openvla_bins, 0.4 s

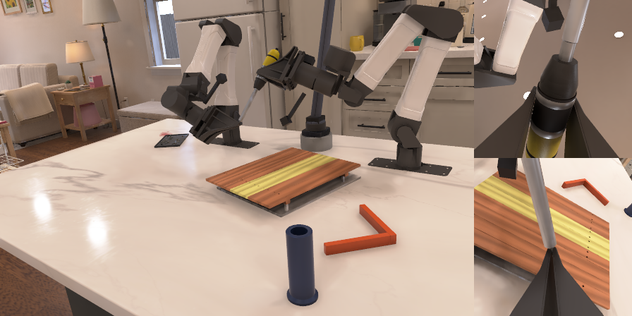R -3 -95 1101, 70 48 -54, -47 -27 -84, 2. L 69 -226 1098, -84 -43 33, -29 -15 -95, 32. Camera 411, -10 -94 -32

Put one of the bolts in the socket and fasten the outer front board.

128 128 129 131 123 127 0 128 128 130 128 127 128 90
